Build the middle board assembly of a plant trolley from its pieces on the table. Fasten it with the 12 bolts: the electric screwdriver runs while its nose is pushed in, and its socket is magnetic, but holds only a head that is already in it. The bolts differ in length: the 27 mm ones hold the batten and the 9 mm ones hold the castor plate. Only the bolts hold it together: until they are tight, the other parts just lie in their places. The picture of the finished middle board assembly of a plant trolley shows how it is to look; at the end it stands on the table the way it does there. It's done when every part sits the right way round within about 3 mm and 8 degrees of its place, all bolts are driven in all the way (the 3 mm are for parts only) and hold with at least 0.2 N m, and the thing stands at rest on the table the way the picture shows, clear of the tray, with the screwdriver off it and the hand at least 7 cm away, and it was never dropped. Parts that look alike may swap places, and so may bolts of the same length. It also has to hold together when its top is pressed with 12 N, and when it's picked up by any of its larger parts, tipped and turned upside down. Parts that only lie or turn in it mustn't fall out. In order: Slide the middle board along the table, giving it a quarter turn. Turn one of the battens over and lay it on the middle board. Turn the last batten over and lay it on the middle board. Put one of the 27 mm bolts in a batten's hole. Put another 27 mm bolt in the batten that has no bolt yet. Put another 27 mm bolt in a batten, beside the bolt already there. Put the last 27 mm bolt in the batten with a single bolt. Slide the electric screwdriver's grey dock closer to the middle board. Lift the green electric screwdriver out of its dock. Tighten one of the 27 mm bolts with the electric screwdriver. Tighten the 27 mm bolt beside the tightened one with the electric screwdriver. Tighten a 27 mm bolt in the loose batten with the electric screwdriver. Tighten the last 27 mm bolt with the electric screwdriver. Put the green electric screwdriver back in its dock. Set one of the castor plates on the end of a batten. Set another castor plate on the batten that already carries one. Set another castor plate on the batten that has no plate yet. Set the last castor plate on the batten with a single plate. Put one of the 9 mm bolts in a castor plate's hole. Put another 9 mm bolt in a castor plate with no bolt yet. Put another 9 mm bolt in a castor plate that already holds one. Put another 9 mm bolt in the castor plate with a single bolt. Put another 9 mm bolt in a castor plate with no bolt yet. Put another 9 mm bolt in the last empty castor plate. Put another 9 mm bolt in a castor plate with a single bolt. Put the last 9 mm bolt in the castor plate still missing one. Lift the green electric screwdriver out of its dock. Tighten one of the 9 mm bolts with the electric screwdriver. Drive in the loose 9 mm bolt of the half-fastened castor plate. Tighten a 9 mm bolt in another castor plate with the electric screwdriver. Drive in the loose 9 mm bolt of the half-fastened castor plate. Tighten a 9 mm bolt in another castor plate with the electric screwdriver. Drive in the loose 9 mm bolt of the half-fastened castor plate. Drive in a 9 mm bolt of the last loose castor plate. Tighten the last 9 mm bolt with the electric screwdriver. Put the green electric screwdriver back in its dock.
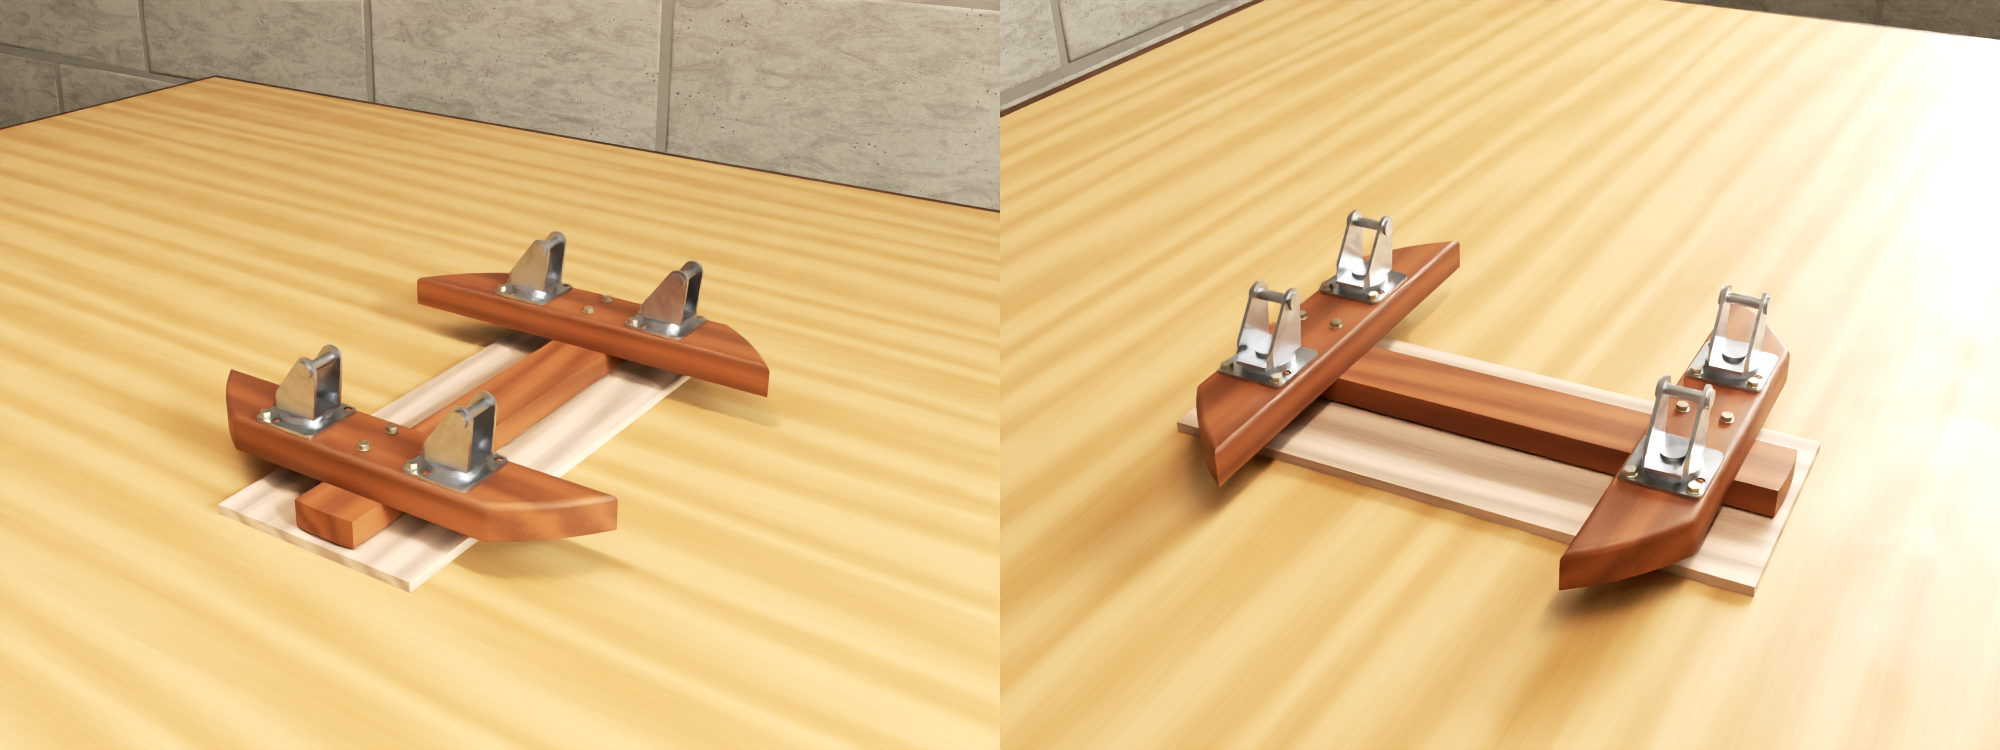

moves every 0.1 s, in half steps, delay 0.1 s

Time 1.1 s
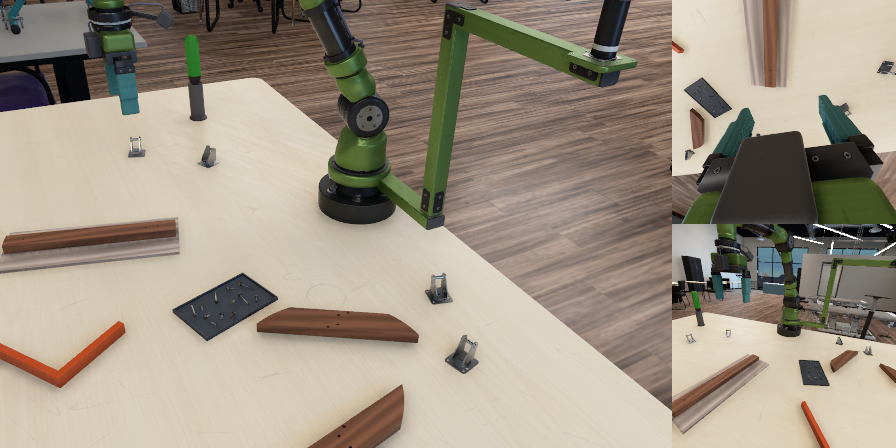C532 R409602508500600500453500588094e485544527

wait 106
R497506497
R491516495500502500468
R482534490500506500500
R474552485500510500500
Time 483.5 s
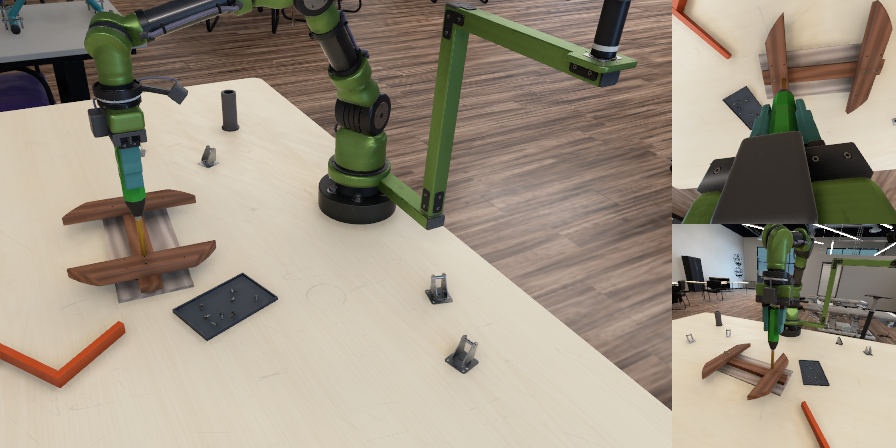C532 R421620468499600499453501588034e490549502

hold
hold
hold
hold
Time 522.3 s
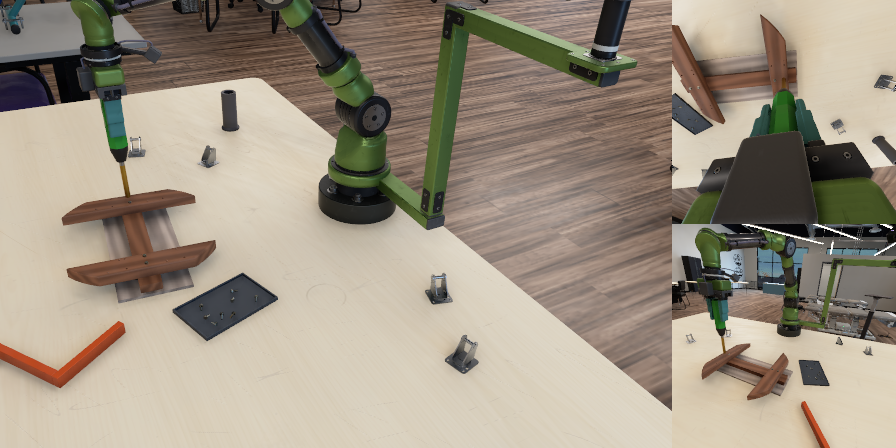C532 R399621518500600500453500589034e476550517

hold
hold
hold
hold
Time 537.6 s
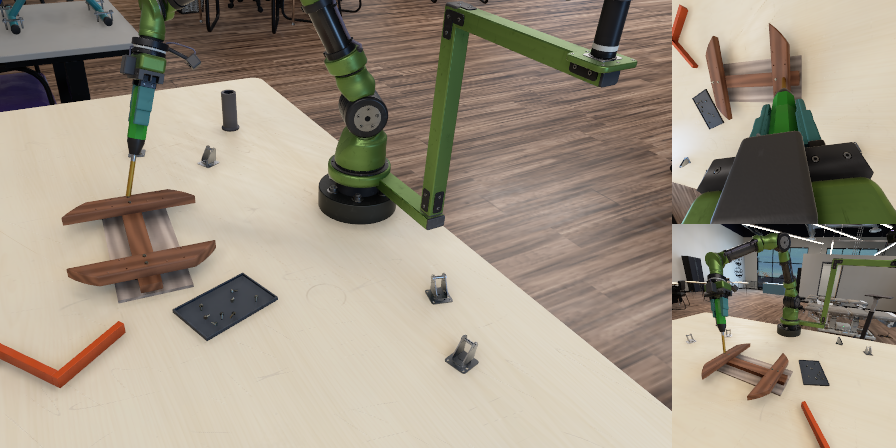C532 R406623534482590459451528583034e485543533

R501456544504502501500
R496464565507504501500
R494472585513504501500
R495480600516506500500
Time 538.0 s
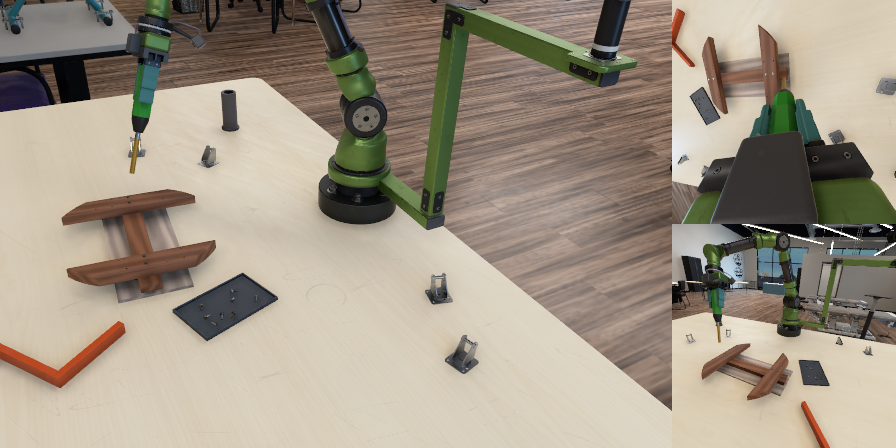C532 R406614545480591464453524585034e487542536

R500484606514506499500
R504482607515506498500e477512514
R510482607517506496500
R514482605514506496500
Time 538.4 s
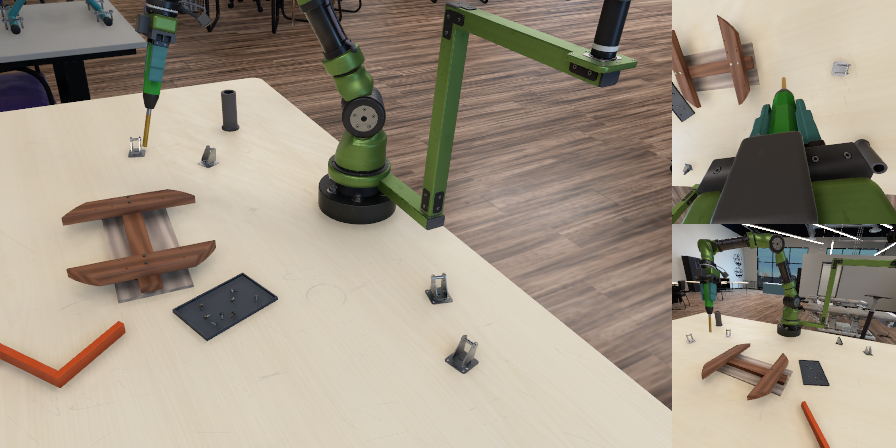C532 R407611568481595476457514589034e483544539

R520480608514506496500
R525480605514506493500
R532482603512506492500
R535482603512504492500
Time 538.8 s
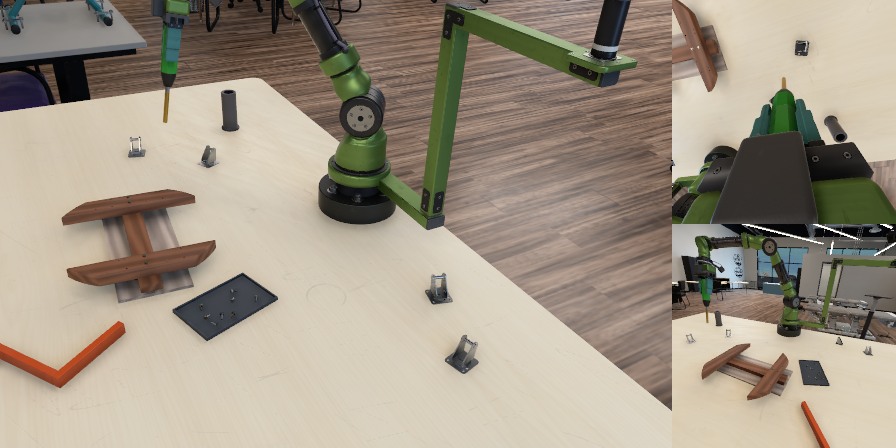C532 R412607592484598486461506592034e478547546

R542482601511504491500
R547482598509506492500
R553484594508506491500
R554484590509504489500
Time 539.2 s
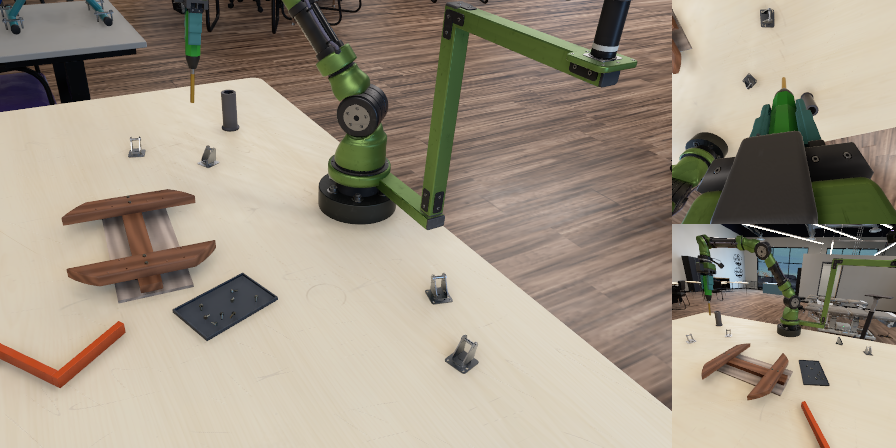C532 R421604614490599494465502594034e475551555

R555486586506504490500e490526545
R556490579506504490500e484530539
R542500553504502493500
R523508525e491512508
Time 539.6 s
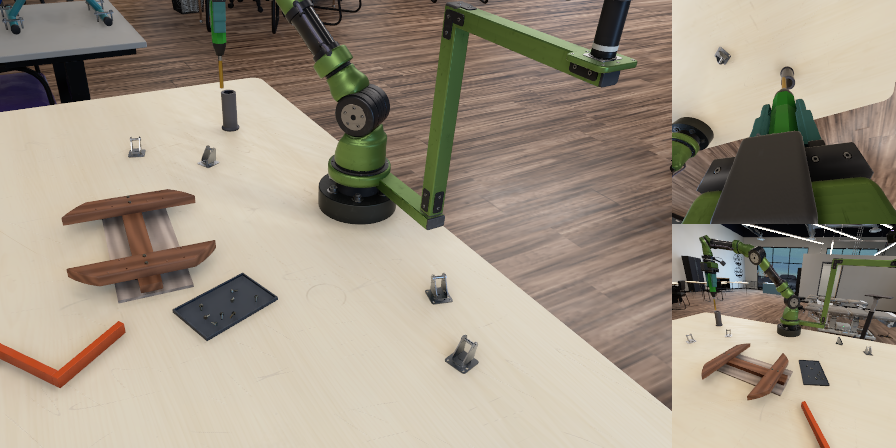C532 R434602632498600499468500595034e473557565

R508508509501500498500
hold
hold
hold
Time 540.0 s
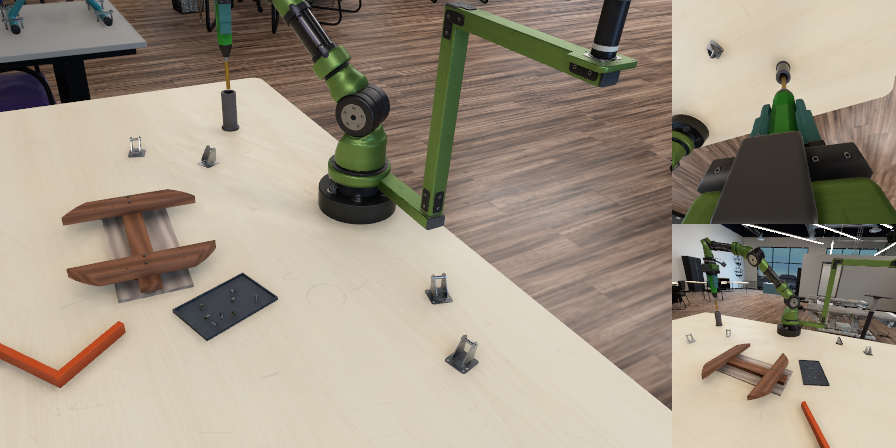C532 R435603633499600500468500595034e472558566

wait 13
R500500500
R500506500
R500516500499502502500
R500530500
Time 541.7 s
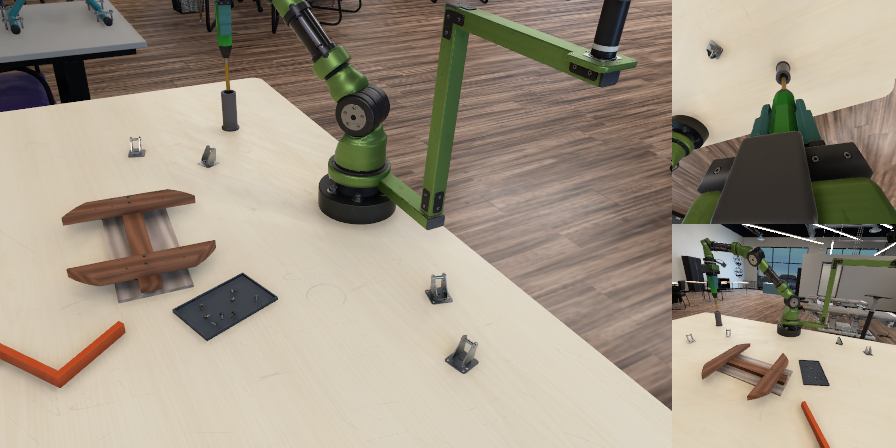C532 R435604633499600500468500595034e472558565

R500538500
R500540500
R500540500
R500542500
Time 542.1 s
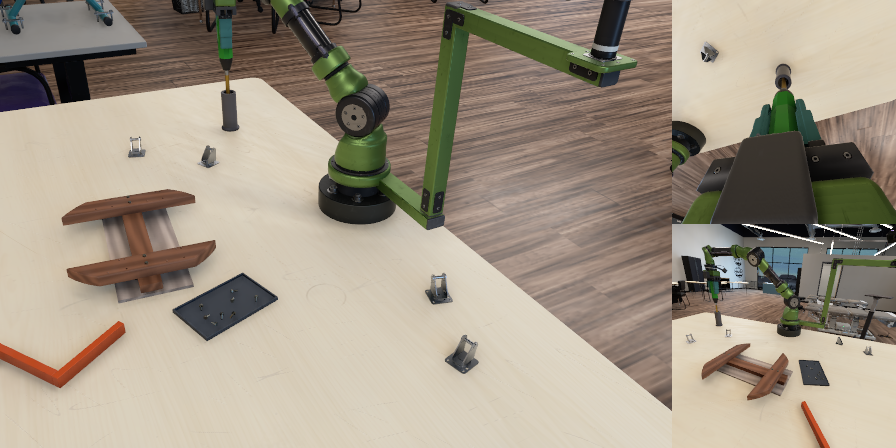C532 R435613634499600499468500595034e471559564

R501542498
R503542500
R500538500
R500534500
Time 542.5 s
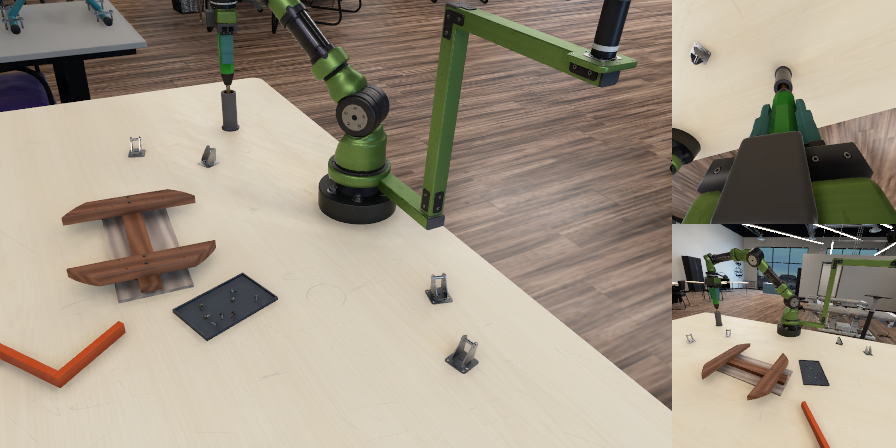C532 R435623634499600499469500595034e469559563

R498526499
R497518500
R497510500
R500506500
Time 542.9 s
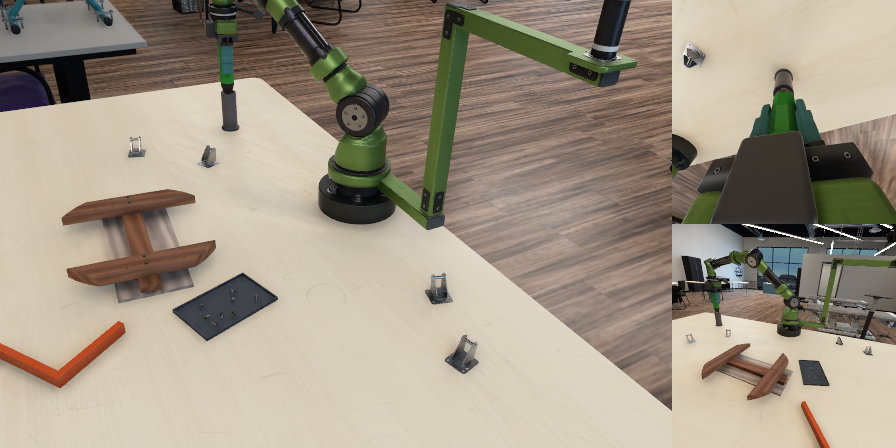C532 R435629633499600499469501595034e468561564

R499504502
hold
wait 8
R499502502502498501533
hold
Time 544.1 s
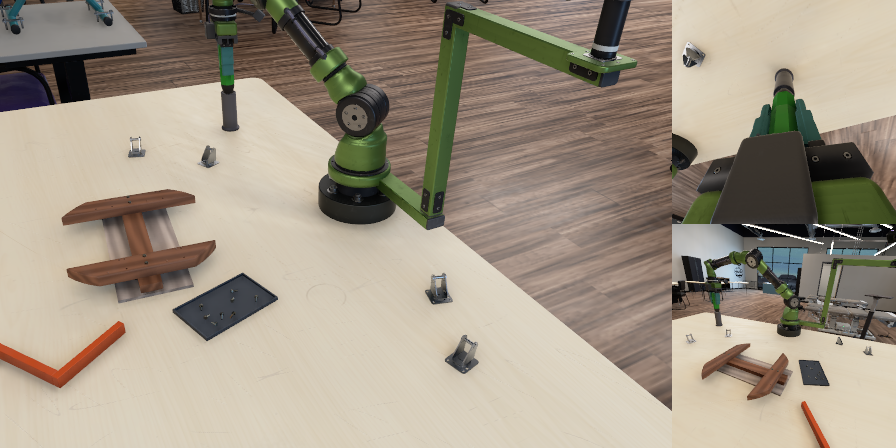C532 R435629633499600498469501595034e468561564

hold
hold
hold
hold
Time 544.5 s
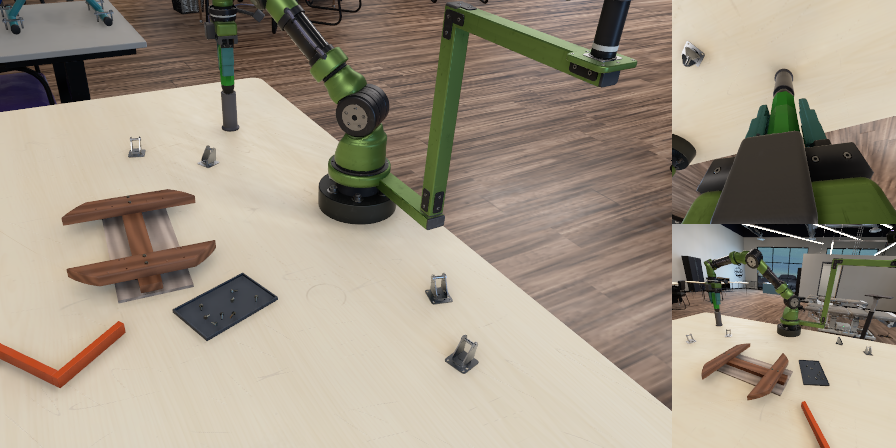C532 R435629633499600499468501595049e468561564

hold
hold
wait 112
R496498499
R490494496
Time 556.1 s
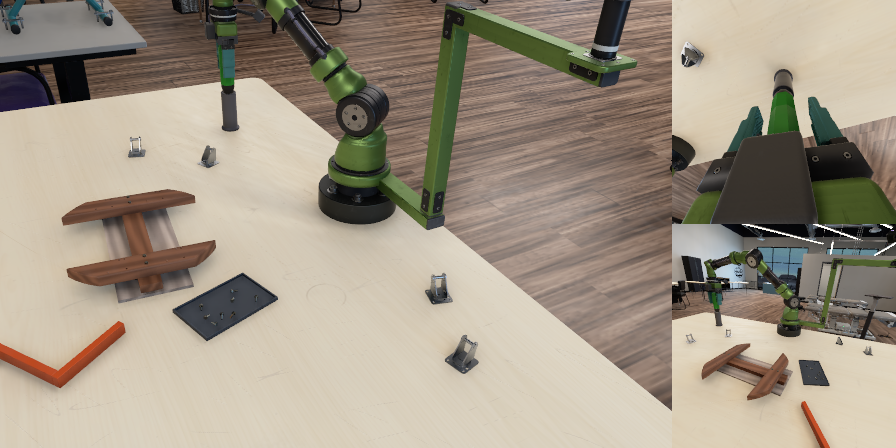C532 R435629633499600499468500595067e468561564

R481486491
R471478491
R462472485
R458468479500498500476
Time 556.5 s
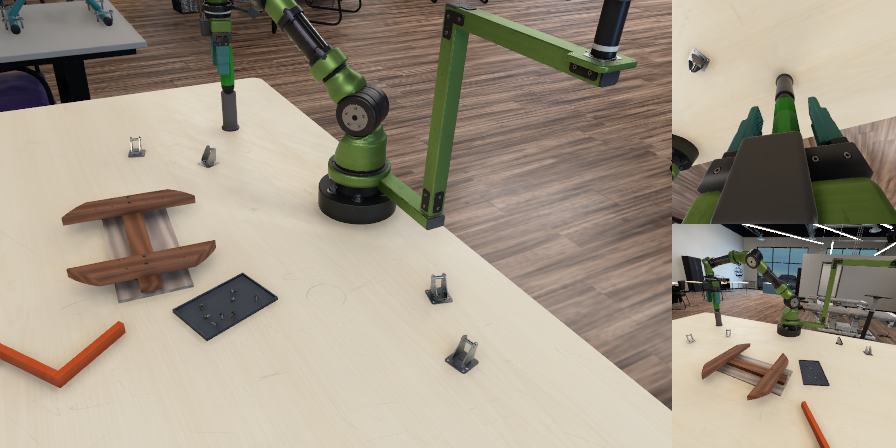C532 R431626632499600499468500595067e467561563

R462476467500494500500e489500479
R472490456502490501500
R484508446502484501500
R496524435500478500500
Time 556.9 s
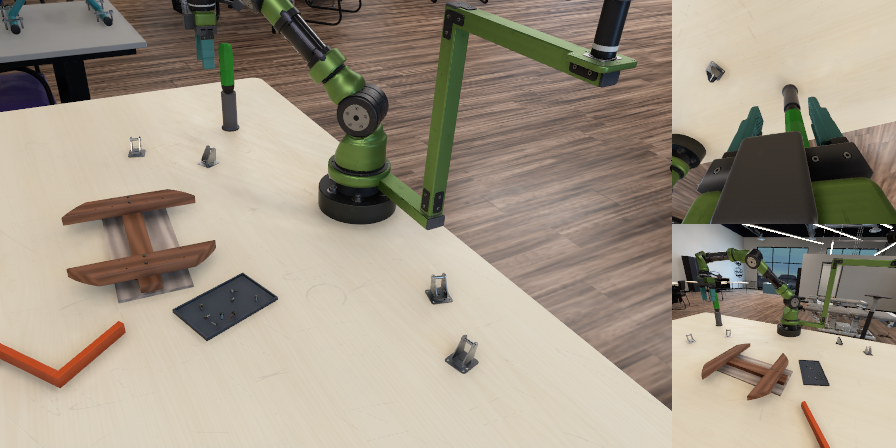C532 R423622625499600500464500593067e465561559

R505536425498474499500
R513544418500472497500
R517546417501470498500
R520546417500468500500
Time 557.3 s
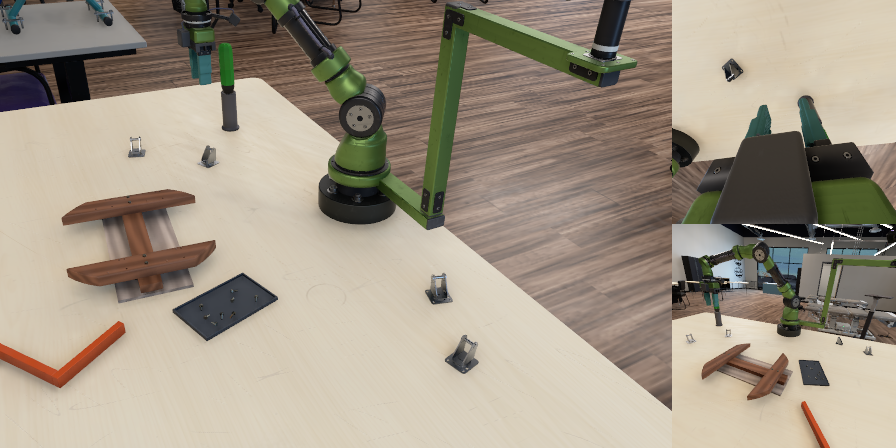C532 R424629609499600500447500585043e469554548

R520546419500470500500
R519544424501472498500e522482463
R518544434500474497500
R517546448498478499500
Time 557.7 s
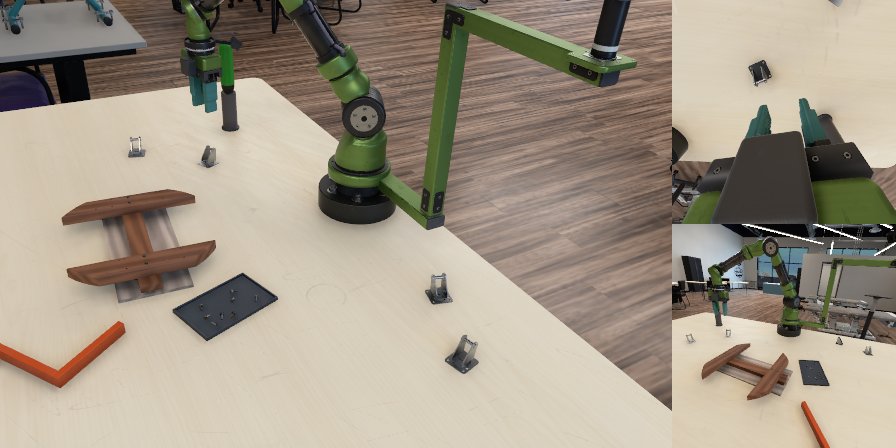C532 R428639591499600501429499571043e476548539

R512546462500486500500
R506546476500492500500
R502536489
R500522497
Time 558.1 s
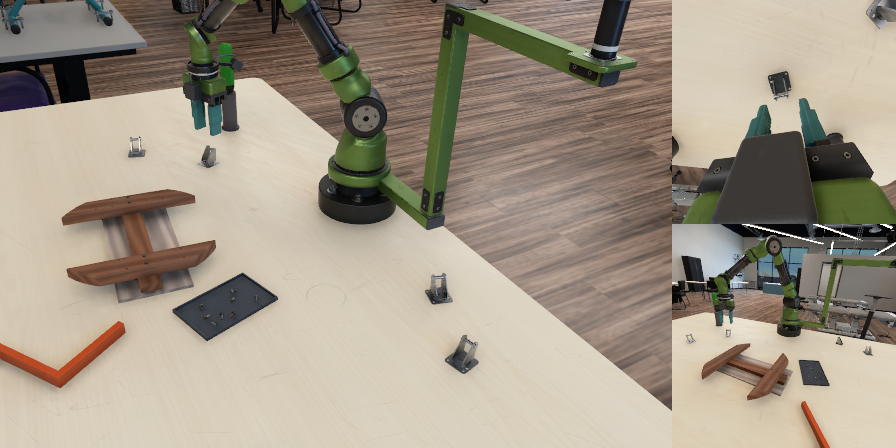C532 R430649582500600500421499561043e476548536

R498510499
R500504500
hold
hold
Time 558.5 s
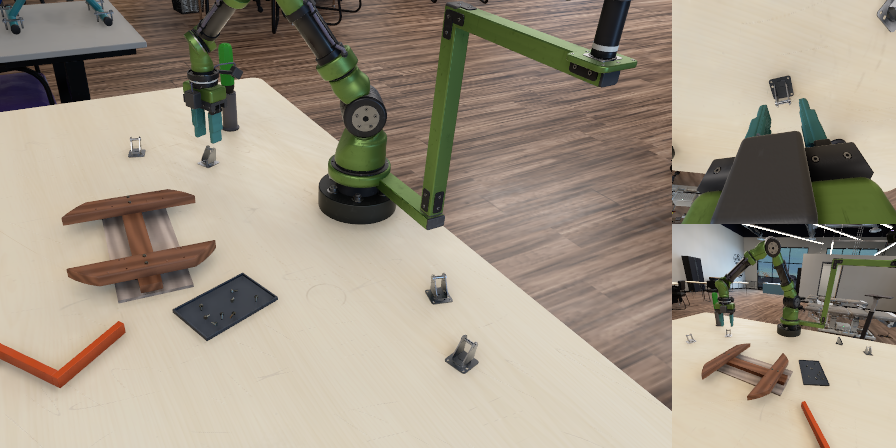C532 R430652582500600500421500561043e474549537

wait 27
R500502500
R498506499500498500500
R500514497
R498522496500498500500
R498528496500496500500
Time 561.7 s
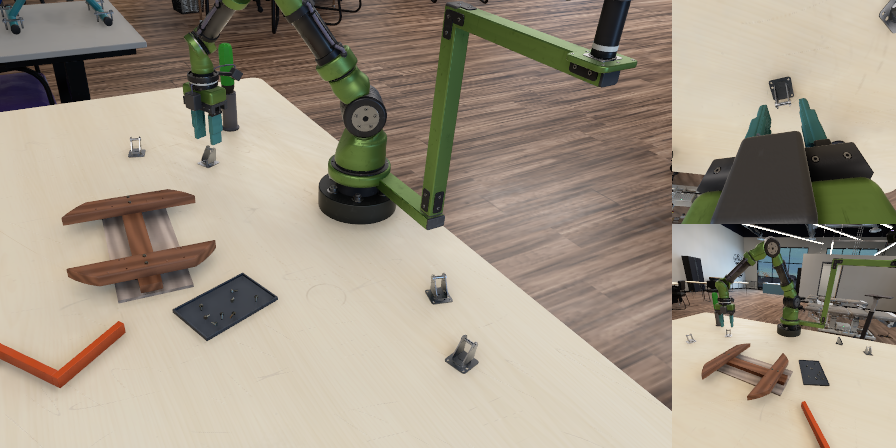C532 R430654582500600500421500561043e474550537

R498530496
R500528497500498500500
R498518499
R498510499
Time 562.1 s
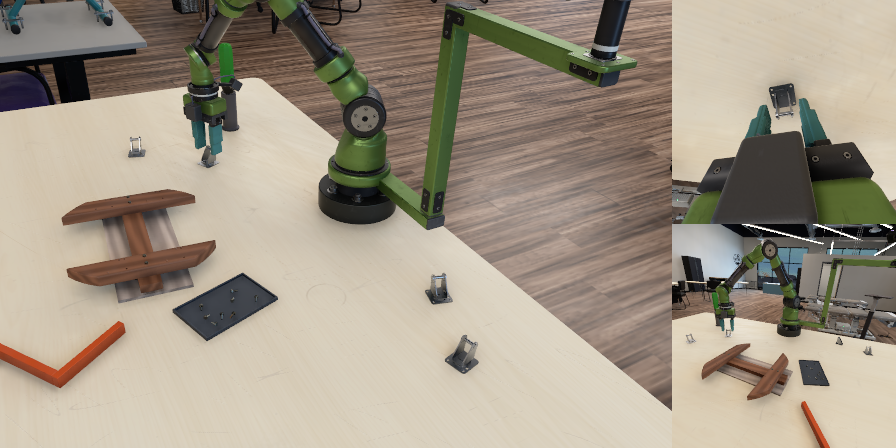C532 R430660581500600500419500559043e470552538

hold
hold
R500500500500500500460
R500500500500500500460
R500500500500500500460
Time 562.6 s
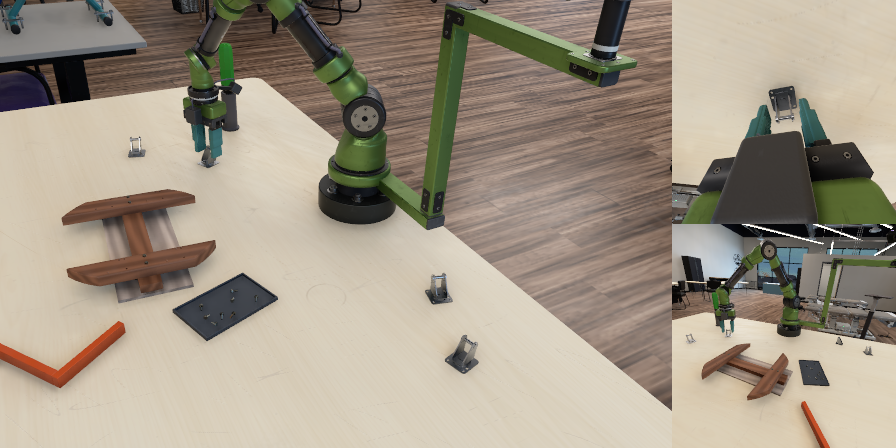C532 R430661581500600500419500559043e470552538

R500500500500500500466
hold
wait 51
R500494500
R500486500
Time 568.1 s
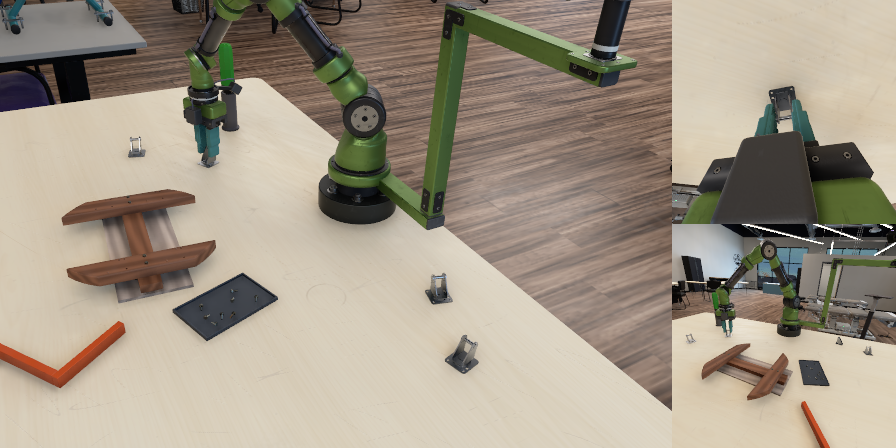C532 R430661581500600500419500559024e470552538

R503474497500504503500
R507462492499510504500
R513454485495522509500
R521452479492534515500e559464488
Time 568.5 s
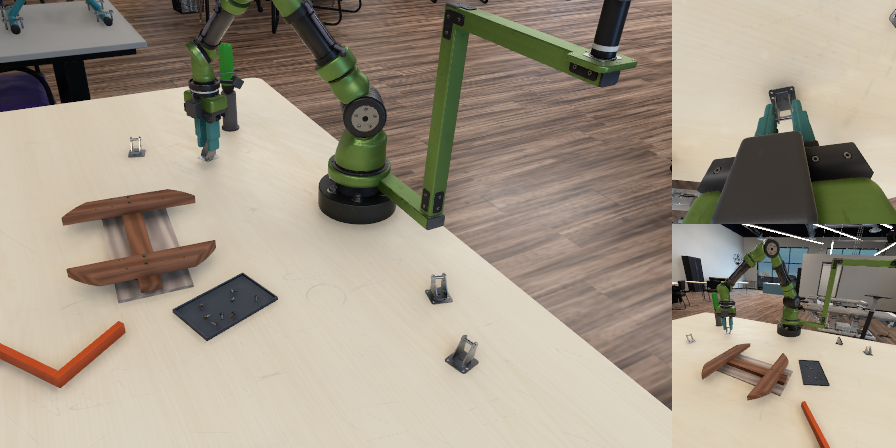C532 R431656580498600500421499562024e474549537

R529452473488548519500
R533452468481560521500
R533454465477568520500
R532458467475570516500
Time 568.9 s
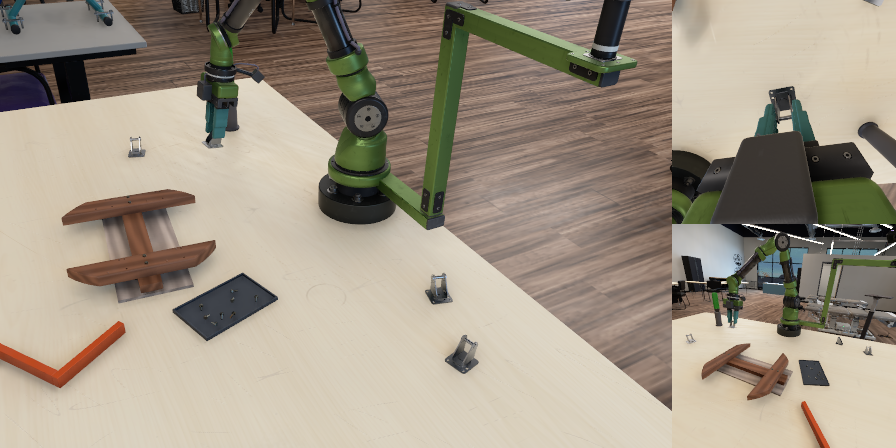C532 R436645574483598494448496585024e491541535

R526460467474570509500
R519460469473572503500
R512464471476574497500
R504468471480574493500
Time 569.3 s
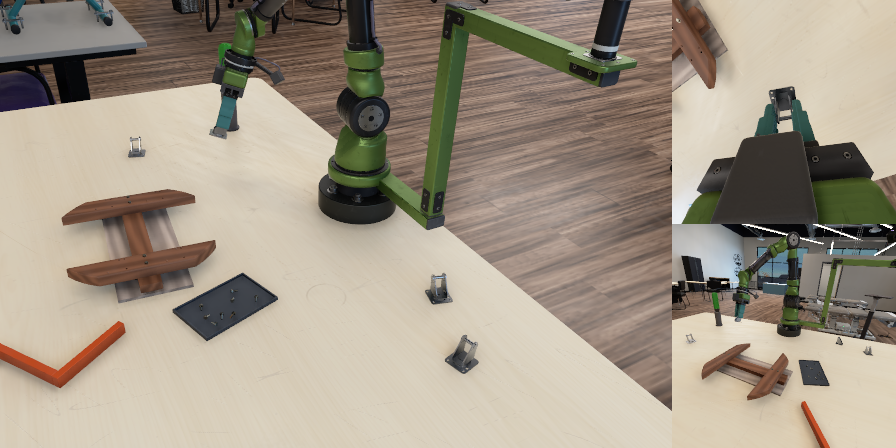C532 R442636567470595489499511599024e513536540

R495474472482576490500
R490478472485576490500
R483482471486576488500
R477486469489578488500
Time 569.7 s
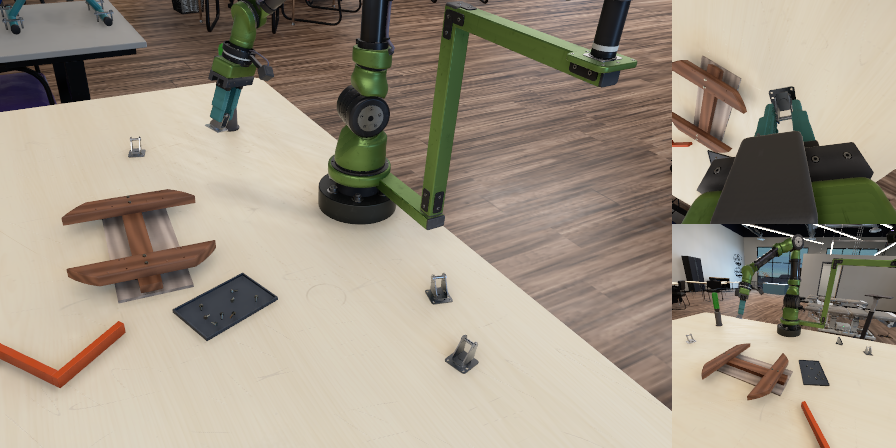C532 R442630561470595493553522582024e522536542

R474492466491578489500
R472494465492578491500
R469496462492578493500
R468500461493578496500
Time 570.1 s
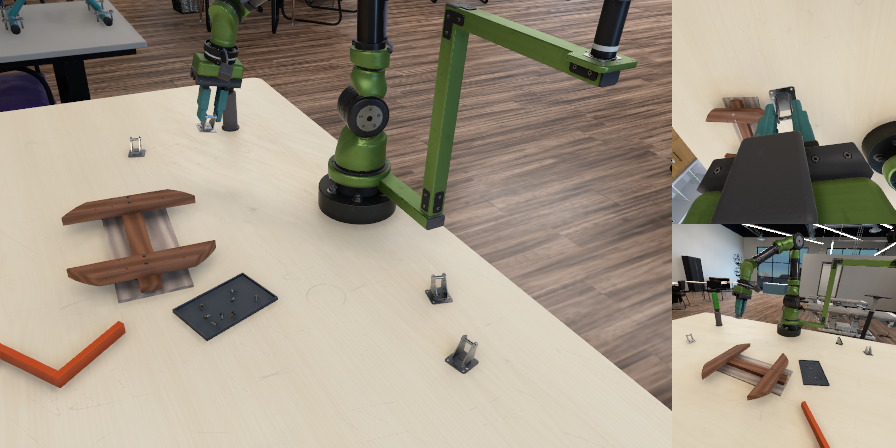C532 R436628554477597502590520537024e517536539

R468504458491578498500
R466508454489578498500
R464512450489578498500
R463514451489578498500
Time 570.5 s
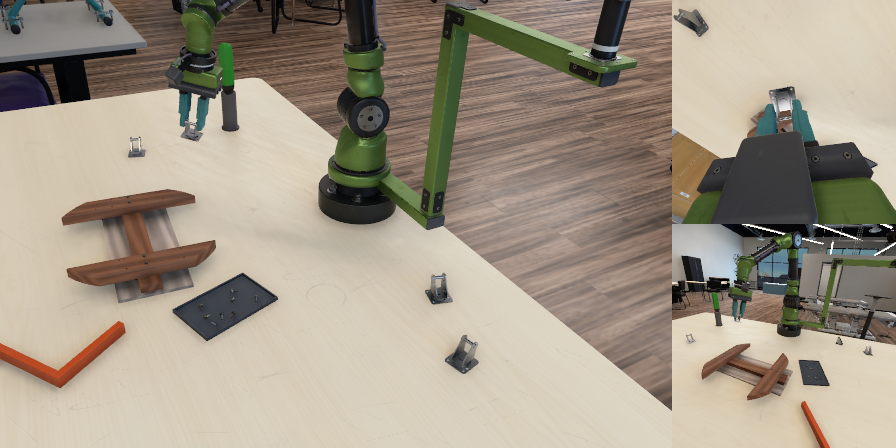C532 R429629544483598507596518480024e507537535

R461518447489576498500
R458524442488576495500
R458530442488568492500
R461536444488556489500
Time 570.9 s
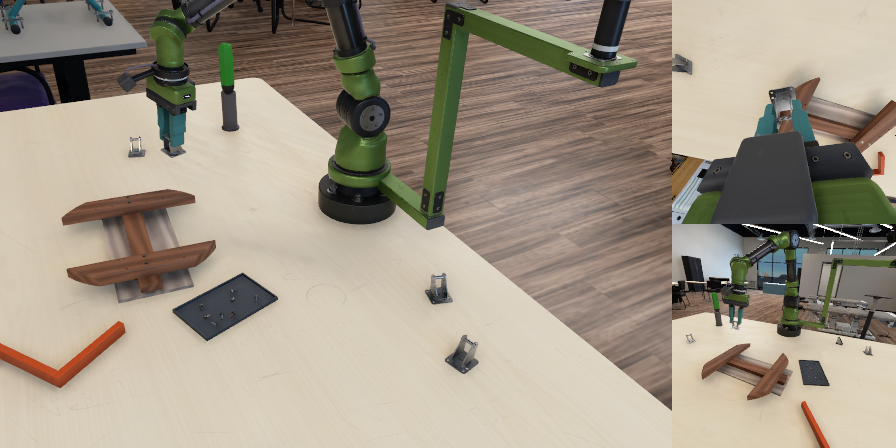C532 R420633532490599507569511429024e494540529

R466542454491542489500
R472544465495530490500
R482542478497520495500
R489536491498510496500
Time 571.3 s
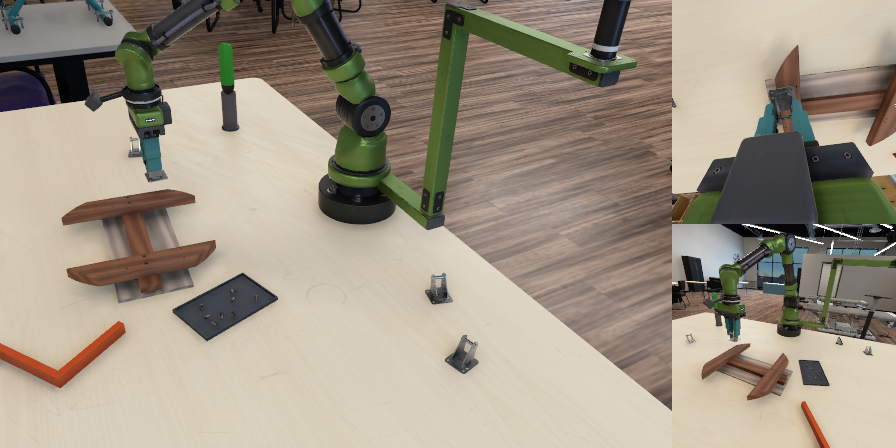C532 R413642522500600502542502409024e480547522

R494526498498504499500
R498516499
R500508500
hold
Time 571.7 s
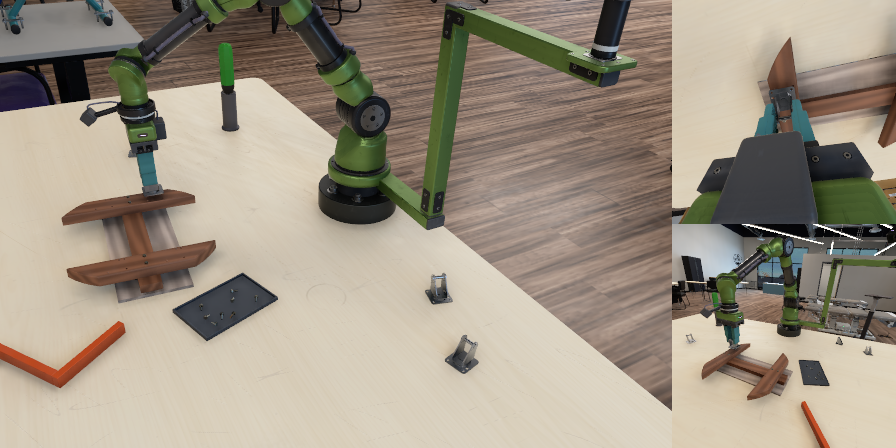C532 R411648521502600501537500407024e476550520

hold
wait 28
R500502497
R500506497500500503500
R501506498499498504500
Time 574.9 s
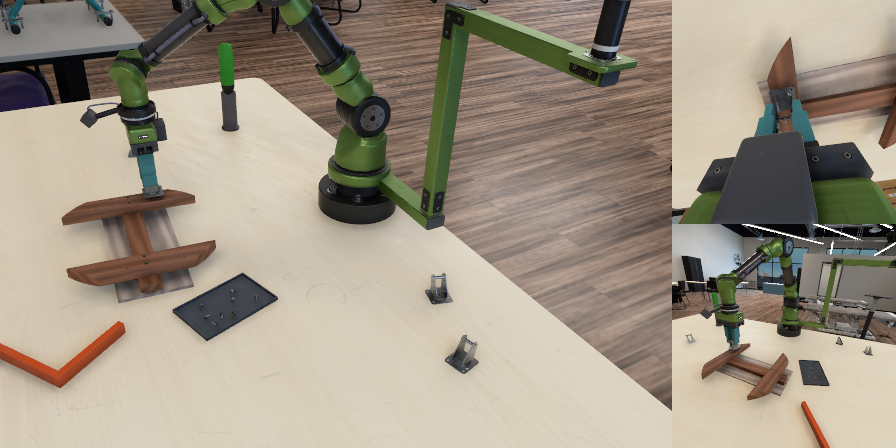C532 R411649521502600501537500407024e476550520

R501504498499498504500
R501504498
hold
R498500499
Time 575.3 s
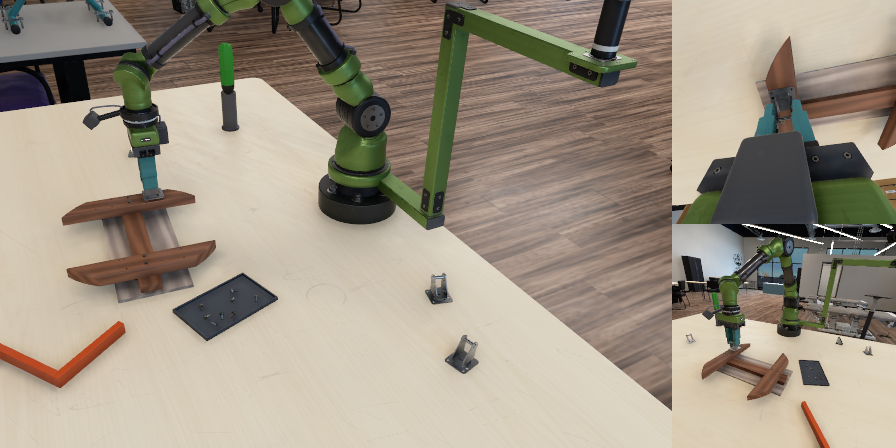C532 R411650520499600500538501407024e476549520

R497500497
R500500497
hold
R503500500
